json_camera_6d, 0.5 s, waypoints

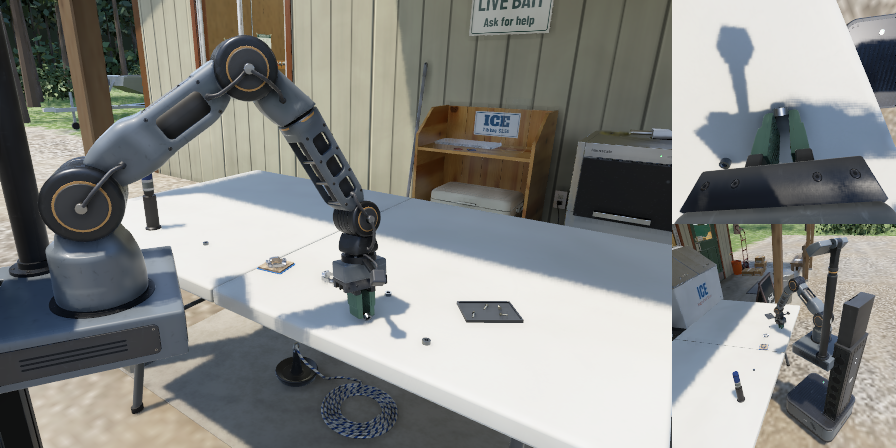R 52 171 916, 7 98 19, -89 14 -44, 15. Base. Camera 475, 0 -95 -32
{"arm": {"position": [0.052, 0.171, 0.916], "rotation": [0.454, 0.137, -0.880, -0.889, 0.142, -0.436], "gripper": 0.015}, "base": [0.000, 0.000, 0.000]}

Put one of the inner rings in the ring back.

{"arm": {"position": [0.051, 0.172, 0.920], "rotation": [0.456, 0.167, -0.874, -0.889, 0.136, -0.438], "gripper": 0.013}, "base": [0.000, 0.000, 0.001]}
